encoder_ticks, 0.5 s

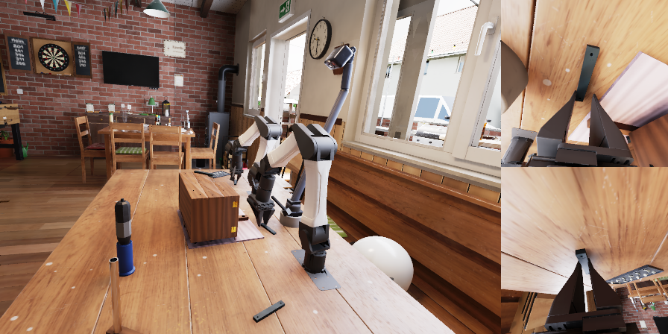R joints -68 -18 146 26 107 32, 125 -531 14, -12 -49 -87, 97 -24 0, 13. L joints 76 6 122 38 93 3, 135 18 14, 10 -21 -97, 95 30 4, 28. Camera 474 923 483, -28 -93 -24, -96 27 7
1279,1846,3713,2348,3269,2418,13,2916,2120,3438,2483,3104,2081,28

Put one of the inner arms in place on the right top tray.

1320,1811,3611,2466,3260,2407,3,2916,2120,3437,2487,3104,2082,28
